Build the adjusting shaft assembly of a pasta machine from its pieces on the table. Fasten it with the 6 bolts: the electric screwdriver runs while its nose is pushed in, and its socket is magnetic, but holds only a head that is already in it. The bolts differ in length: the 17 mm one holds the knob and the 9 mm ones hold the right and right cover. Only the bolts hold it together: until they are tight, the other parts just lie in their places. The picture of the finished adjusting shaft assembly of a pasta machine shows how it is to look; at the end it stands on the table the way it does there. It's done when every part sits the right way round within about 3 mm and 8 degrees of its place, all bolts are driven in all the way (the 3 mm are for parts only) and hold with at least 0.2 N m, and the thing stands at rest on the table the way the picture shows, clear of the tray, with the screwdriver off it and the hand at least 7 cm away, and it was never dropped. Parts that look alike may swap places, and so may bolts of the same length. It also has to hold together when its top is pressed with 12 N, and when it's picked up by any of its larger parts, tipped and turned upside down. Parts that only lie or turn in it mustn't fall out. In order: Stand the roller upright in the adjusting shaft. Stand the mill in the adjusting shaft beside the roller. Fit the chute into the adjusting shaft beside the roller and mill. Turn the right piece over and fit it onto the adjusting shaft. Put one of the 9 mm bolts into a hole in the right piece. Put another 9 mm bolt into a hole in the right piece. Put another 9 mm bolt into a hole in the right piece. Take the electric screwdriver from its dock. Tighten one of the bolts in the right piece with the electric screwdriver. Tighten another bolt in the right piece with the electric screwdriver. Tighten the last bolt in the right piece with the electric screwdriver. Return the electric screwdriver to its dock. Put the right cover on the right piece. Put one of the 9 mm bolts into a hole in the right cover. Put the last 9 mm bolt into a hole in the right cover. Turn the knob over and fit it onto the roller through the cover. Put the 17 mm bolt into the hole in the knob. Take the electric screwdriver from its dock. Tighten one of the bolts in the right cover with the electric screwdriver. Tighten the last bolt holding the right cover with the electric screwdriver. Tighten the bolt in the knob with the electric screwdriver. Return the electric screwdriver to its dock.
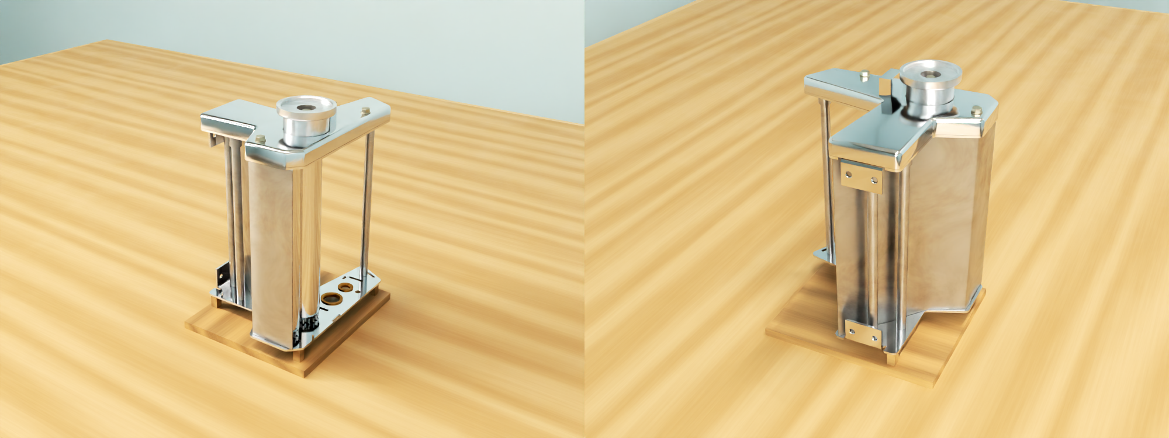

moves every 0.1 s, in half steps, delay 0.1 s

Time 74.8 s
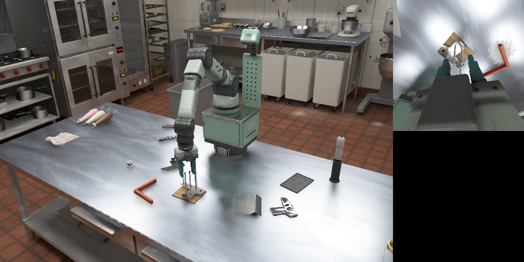C525 R481701568500600500406500465045e500587624

R500494500
R500484500
R500470500
R500460504501502498505
R497460517503506499500
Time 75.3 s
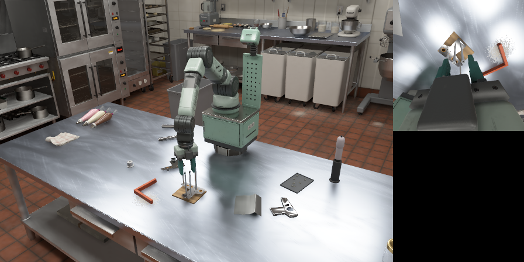C525 R481698568500600500406500465045e500585626

R494466535505512499500
R488482558508520498500
R484496576509526496500
R481508590512532495500
